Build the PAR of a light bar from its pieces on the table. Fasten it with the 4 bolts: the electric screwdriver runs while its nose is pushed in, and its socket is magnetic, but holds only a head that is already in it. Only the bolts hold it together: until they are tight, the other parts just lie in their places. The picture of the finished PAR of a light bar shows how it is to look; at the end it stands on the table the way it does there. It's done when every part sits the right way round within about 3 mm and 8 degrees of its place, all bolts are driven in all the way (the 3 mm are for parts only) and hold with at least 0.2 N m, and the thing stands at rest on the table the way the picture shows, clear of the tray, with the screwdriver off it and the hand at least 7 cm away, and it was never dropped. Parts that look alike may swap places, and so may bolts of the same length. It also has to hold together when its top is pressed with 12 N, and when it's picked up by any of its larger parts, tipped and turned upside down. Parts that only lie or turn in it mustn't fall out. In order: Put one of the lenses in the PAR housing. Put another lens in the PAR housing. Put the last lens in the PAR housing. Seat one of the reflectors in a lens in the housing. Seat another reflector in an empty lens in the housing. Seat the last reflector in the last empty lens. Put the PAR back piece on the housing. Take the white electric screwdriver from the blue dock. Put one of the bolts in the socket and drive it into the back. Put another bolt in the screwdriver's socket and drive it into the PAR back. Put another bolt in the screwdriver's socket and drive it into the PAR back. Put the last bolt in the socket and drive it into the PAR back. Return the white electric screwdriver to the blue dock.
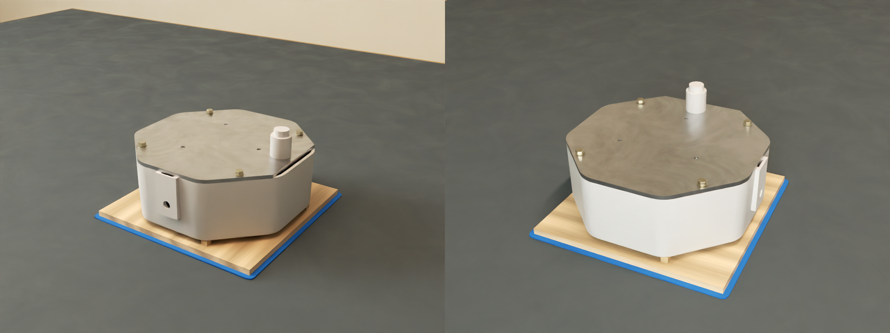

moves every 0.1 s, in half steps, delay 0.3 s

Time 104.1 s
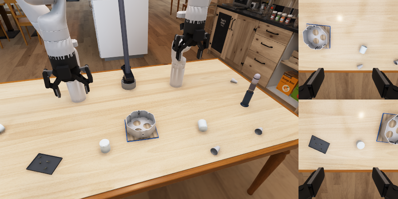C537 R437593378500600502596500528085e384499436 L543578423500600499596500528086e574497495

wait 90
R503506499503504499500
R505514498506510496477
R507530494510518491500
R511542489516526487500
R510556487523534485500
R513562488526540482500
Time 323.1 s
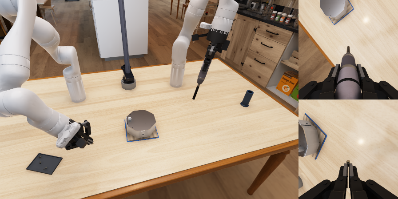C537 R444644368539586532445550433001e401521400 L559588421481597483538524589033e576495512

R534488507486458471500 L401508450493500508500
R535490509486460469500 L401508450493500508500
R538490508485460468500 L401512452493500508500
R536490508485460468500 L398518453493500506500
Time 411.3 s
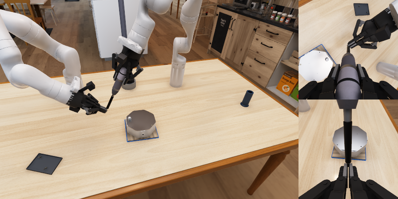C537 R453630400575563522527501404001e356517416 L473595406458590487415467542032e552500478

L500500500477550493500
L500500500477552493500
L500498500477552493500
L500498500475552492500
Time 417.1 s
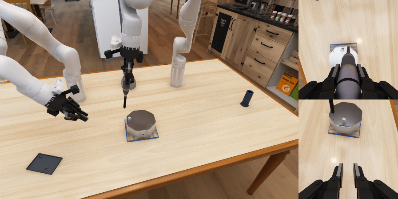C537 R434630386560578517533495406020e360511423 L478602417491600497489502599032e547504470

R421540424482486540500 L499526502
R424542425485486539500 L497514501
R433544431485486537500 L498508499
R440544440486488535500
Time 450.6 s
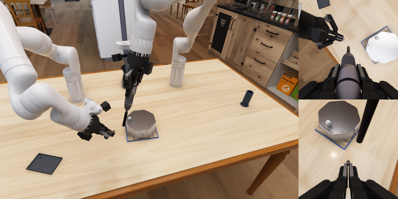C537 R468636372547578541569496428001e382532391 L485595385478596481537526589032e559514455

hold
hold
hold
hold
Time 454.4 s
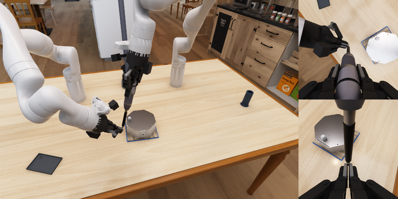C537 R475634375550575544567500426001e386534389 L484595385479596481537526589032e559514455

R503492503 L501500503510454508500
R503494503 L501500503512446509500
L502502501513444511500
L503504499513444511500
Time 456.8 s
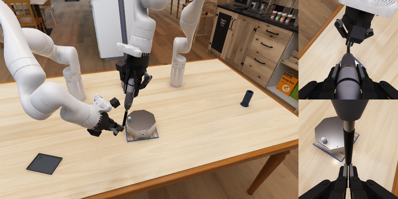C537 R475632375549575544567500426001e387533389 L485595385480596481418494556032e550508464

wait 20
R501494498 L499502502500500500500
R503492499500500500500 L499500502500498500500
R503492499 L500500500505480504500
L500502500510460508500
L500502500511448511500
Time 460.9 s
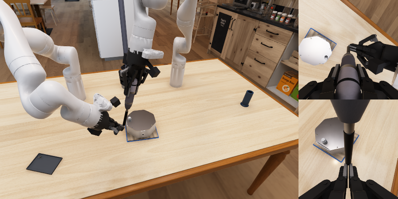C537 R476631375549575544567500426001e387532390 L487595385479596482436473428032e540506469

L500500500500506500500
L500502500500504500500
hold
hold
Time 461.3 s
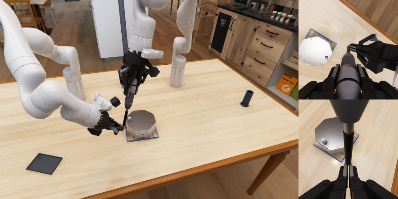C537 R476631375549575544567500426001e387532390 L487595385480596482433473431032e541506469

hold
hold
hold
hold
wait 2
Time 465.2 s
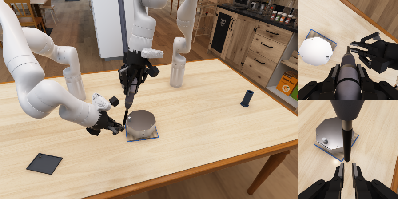C537 R475630374549575544567500426015e386532390 L487594386479596482432473432032e541505469

R397522488488504519500 L490572537523500475500
R392528490486504520500 L492562527516502482500
R387534492485504522500 L499546514506500491500e487516480
R386538496484506524500 L498538510503500497500
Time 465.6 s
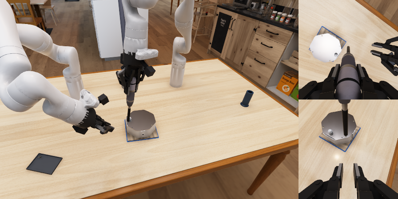C537 R463626370545579540566500425020e382528394 L486599393492599493430490430032e534509464

R388536495482506523500 L501524503
R385536491482506523500 L500510500
R385532491483504521500
R387530492483504521500
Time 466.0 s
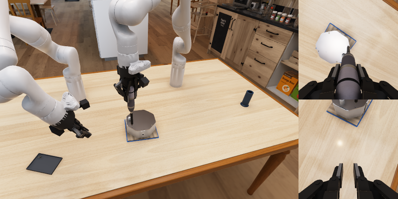C537 R440633368534589530563502423020e377520403 L485610397501600500429501430032e529514459

R390530491482506523500 L500500500
R395532493483506521500
R402536493484504519500
R409540490486504518500e507492509
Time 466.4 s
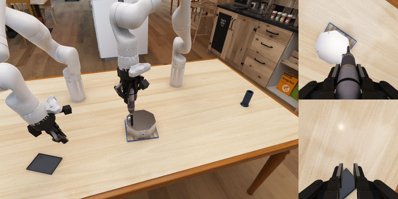C537 R416640366521596518560502420020e373515410 L485612397500600501429501430032e529514459

R429542489488504515500
R447544492489504511500
R469548496493502508500
R485550500
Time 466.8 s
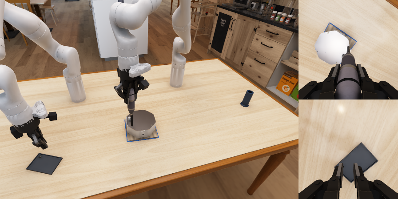C537 R395648365508599507557501418020e372512414 L485612397500600501429501430032e529514459

R498540499499500504500
R499528497
R503514497
hold
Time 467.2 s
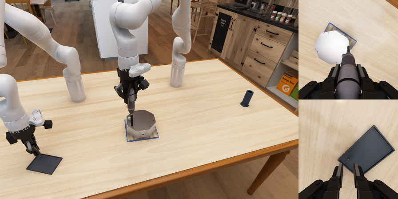C537 R387657364503600502555500417020e372515411 L485612397500600501429501430032e529514459

hold
hold
hold
hold
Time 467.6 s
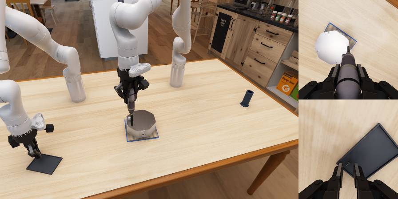C537 R387661363501600501555500417020e373517408 L485612397500600501429501430032e529514459

hold
hold
hold
hold
hold
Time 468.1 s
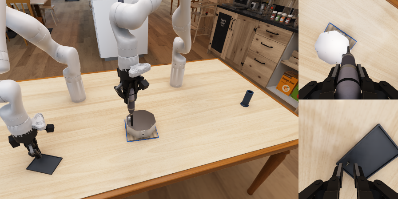C537 R387661363501600501555500417020e374517408 L485612397500600501429501430032e529514459

hold
hold
hold
hold
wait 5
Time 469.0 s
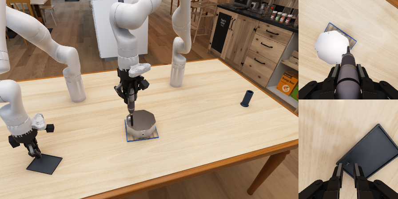C537 R387661363501600501555500417020e374517408 L485612397500600501429501430032e529514459

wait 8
L500500500
L502504501
L502506501
L503504499
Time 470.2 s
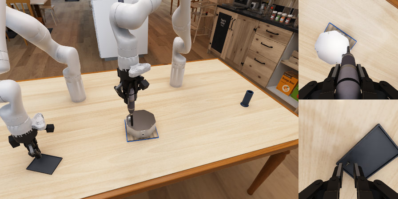C537 R387661363501600501555500417020e374517408 L485612397500600501429501430032e529514459

L501502498
L500502500
hold
hold
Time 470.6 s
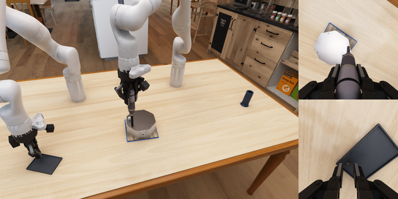C537 R387661363501600501555500417020e374517408 L485613397500600501429501430032e529514459

hold
hold
hold
hold
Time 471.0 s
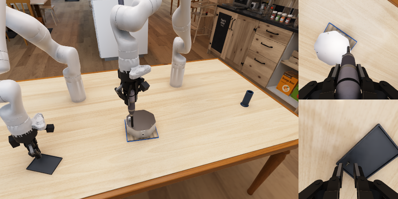C537 R387661363501600501555500417020e374517408 L485614397500600501429501430032e529514459

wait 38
R500502500 L500500500
R498506499 L500502500
R500512500 L500504500
R501512498 L500506500
R504508495 L500506500
R504504491 L500506500
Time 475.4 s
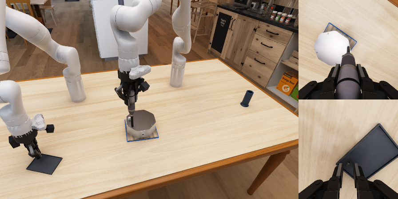C537 R387662363501600501555500417020e373517407 L485614397500600501429501430032e529514459

R507502488 L499508502
R508500486 L499510502
R510500485 L499510502
R511502487 L502510501
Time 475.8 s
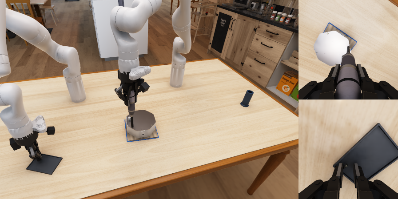C537 R388664362501600501555500417020e374518406 L485615397500600501429501430032e529514458

R511502487
R507498488
R506492491 L500510500
R505486493
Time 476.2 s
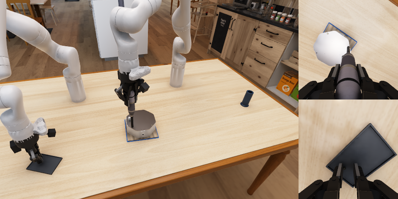C537 R390664359501600501555500417020e375520404 L485615397500600501429501430032e529514458

R504482495 L501512503
R501486498
R499494502
L500512500
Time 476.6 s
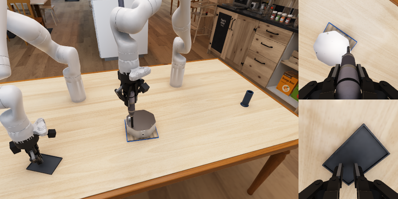C537 R391662357501600501555500417020e376520404 L485615397500600501429501430032e529515458

hold
hold
hold
hold
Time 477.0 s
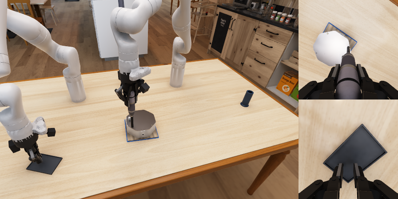C537 R391660357501600501555500417020e376519405 L485616397500600501429501430032e529514458

hold
hold
hold
L502508501
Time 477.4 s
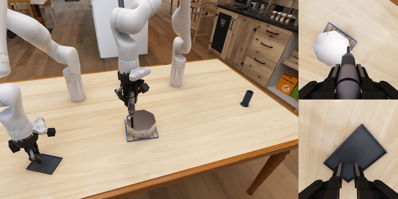C537 R391660357501600501555500417020e376519405 L485616397500600501429501430032e529515458

hold
L502510501
hold
hold
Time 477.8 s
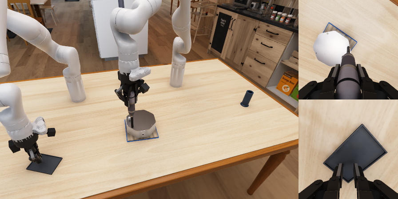C537 R391660357501600501555500417020e376519405 L485616397500600501429501430032e529515458

L502510501
hold
hold
L501510503
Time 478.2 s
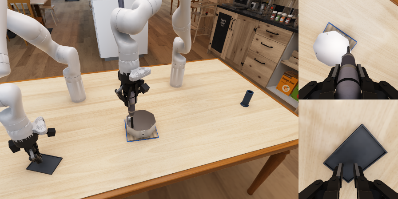C537 R391660357501600501555500417020e376519405 L485616397500600501429501430032e529515458

hold
hold
L500510500
hold
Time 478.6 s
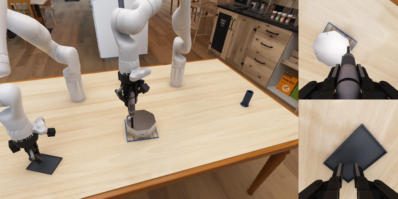C537 R391660357501600501555500417020e376519405 L485616397500600500429500430032e529514458

hold
hold
hold
hold
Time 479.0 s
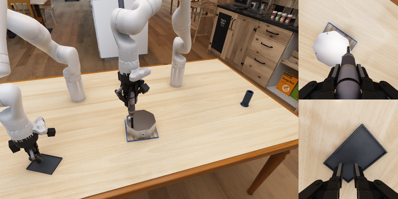C537 R391660357501600501555500417020e376519405 L485616397500600501429501430032e529515458

hold
hold
hold
hold
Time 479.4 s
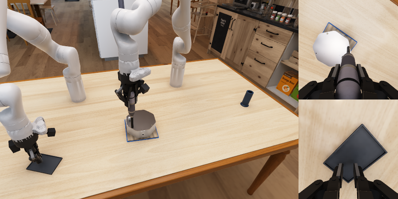C537 R391660357501600501555500417020e376519405 L485616397500600500429501430032e529515458

hold
hold
hold
hold
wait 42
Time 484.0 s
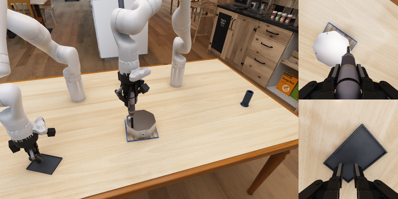C537 R391660357501600501555500417020e376519405 L485616397500600500429501430032e529515458

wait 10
R500498500
R499492502
R497484501
R498468499
R498456499500504500500
R500452500502510501500
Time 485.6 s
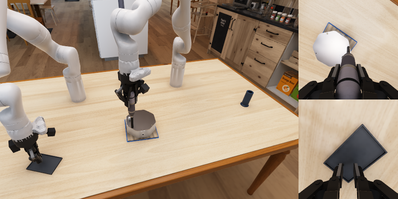C537 R391660358501600501555500417020e376518405 L485616397500600500429501430032e529515458

R499460504504520501489
R500470500505530504500
R498480499506538507500
R499494502507546509500
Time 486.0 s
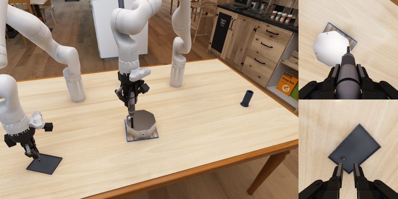C537 R391652358501600501553501415020e376514410 L485616397500600500429501430032e529515458

R497500503506552511500
R499506504506554511500
R496504500506554511500
R497504501506554513500
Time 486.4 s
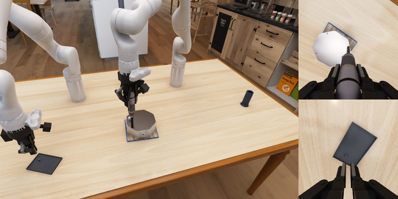C537 R390647358498600505528505404008e381513411 L485616397500600500429501430032e529515458

R497502501503554514500
R499504504502552516500
R496502500502552516500
R499504502502552516500
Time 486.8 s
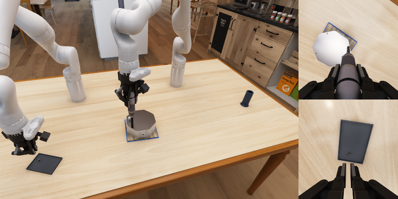C537 R389648358493599511489510401008e388515407 L485616397500600500429501430032e529515458

R497504501502552518500
R500512504502546516500
R497516503500540515500
R495524507499532513500
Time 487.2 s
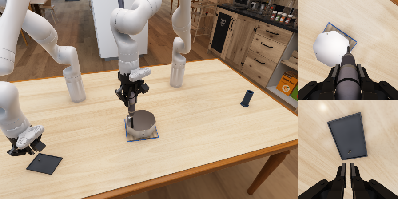C537 R388649359487598517451508413008e396517404 L485616397500600500429501430032e529515458

R497532507498524510500
R493540508500514506500
R493542506501508503500
R494534504
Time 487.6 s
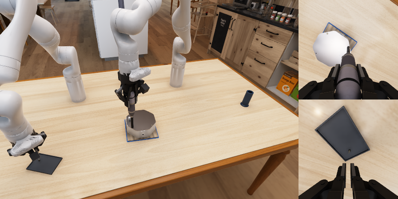C537 R387652360483596521427502432008e402521400 L485616397500600500429501430032e529515458

R496524505
R499512504
hold
hold
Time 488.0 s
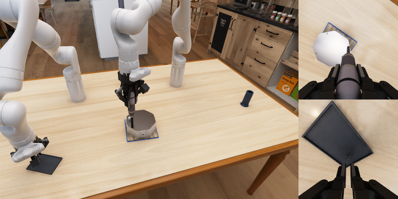C537 R386660361482596523422500438008e403526396 L485616397500600500429501430032e529515458

hold
hold
hold
hold
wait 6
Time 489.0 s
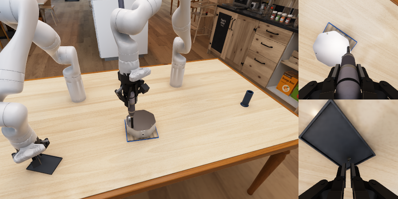C537 R386661362482596523422500437008e403526395 L485616397500600500429501430032e529515458

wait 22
R500502500500502500500
R500504500500504500500
R500510500500510500500
R500512500500514500500
R499512502500516500500
R497510503500516500500
R497508503500512500500
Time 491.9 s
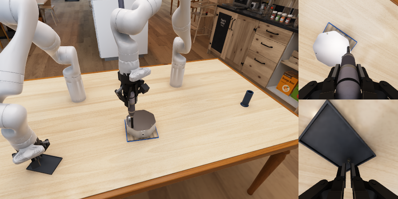C537 R386662362483596524419500441008e403527395 L485616397500600500429501430032e529515458

R497506501500508500500
R500504500
hold
R499504502500500500495
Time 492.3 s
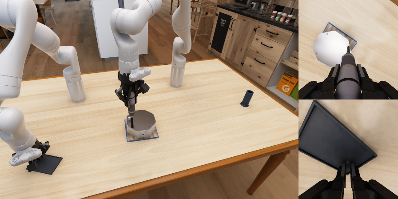C537 R386664362485596525414500449008e402529393 L485616397500600500429501430032e529515458

hold
hold
hold
hold
hold
